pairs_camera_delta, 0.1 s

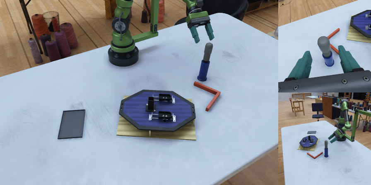R 300 -250 1094, 27 95 -18, -95 23 -23, 64. Camera 768, -1 -73 -68

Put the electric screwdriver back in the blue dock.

position x=-2 y=-6 z=+1 rotation rx=-0.1 ry=+0.0 rz=+0.1
